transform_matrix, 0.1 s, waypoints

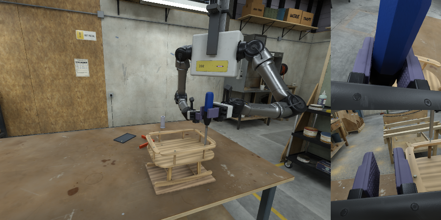R 310 46 262, 60 78 17, 79 -61 0, 22. L 538 133 353, 88 -47 -1, -47 -88 0, 32. Base. Camera 1154 319 519, -82 -51 -25, -54 84 3
right matrix: -0.106 0.794 0.598 0.310 -0.131 -0.607 0.783 0.046 0.986 0.004 0.168 0.262; gripper: 0.022
left matrix: 0.010 -0.471 0.882 0.538 -0.006 -0.882 -0.471 0.133 1.000 -0.001 -0.012 0.353; gripper: 0.032
base: 0.000 0.000 0.000

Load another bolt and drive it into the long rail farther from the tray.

right matrix: -0.104 0.796 0.596 0.310 -0.132 -0.605 0.785 0.046 0.986 0.003 0.168 0.262
left matrix: 0.010 -0.471 0.882 0.539 -0.006 -0.882 -0.471 0.133 1.000 -0.001 -0.012 0.353; gripper: 0.020
